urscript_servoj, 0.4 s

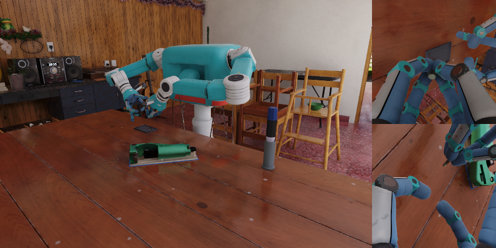R joints 49 56 -51 120 -90 55 -117, 385 -90 899, 1 71 -71, 100 -1 0, 15, tips 0 -14 111, 95 0 109, 0 14 111, -93 0 112. L joints 66 42 -68 114 -100 47 36, 383 -22 897, 1 -70 -71, 71 -50 50, 1, tips 0 6 124, 8 0 123, 0 -9 124, -8 0 123. Torso joints 408. Base. Camera 1146 902 1216, -71 -64 -30, -67 75 -2
servoj([0.8551, 0.9702, -0.8914, 2.0934, -1.5649, 0.9683, -2.0373]) # right
rq_move(224) # right
set_thumb([0.000, -0.014, 0.111]) # right
set_index([0.095, 0.000, 0.109]) # right
set_middle([0.000, 0.014, 0.111]) # right
set_ring([-0.093, 0.000, 0.112]) # right
servoj([1.1491, 0.7255, -1.1886, 1.9882, -1.7464, 0.8179, 0.6297]) # left
rq_move(252) # left
set_thumb([0.000, 0.006, 0.124]) # left
set_index([0.008, 0.000, 0.123]) # left
set_middle([0.000, -0.009, 0.124]) # left
set_ring([-0.008, 0.000, 0.123]) # left
set_torso([0.408])
set_base([0.000, 0.000, 0.0000])

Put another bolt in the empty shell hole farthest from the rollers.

servoj([0.8954, 1.0443, -0.8929, 2.1527, -1.5471, 1.0578, -1.8892]) # right
set_index([0.096, 0.000, 0.109]) # right
set_ring([-0.096, 0.000, 0.109]) # right
servoj([1.2205, 0.8783, -1.2151, 2.0467, -1.6455, 0.9734, 0.5882]) # left
rq_move(255) # left
set_thumb([0.000, -0.001, 0.121]) # left
set_index([0.003, 0.000, 0.121]) # left
set_middle([-0.001, -0.002, 0.121]) # left
set_ring([-0.002, 0.000, 0.121]) # left
set_base([0.000, 0.000, 0.0002])
